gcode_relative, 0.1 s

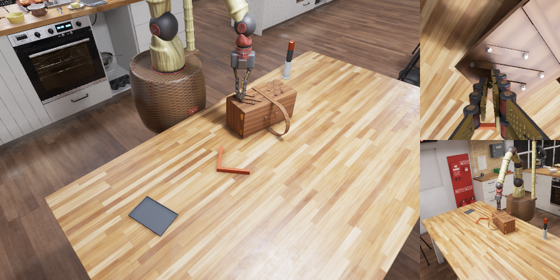R 436 80 949, 6 -8 -100, 77 64 -1, 6. Base. Camera 1090 -685 1587, -55 49 -67, 68 73 -2

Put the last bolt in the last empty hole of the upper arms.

G91 G1 X0.6 Y-0.2 Z-1.1 A0.0 B0.0 C0.0 S0.0
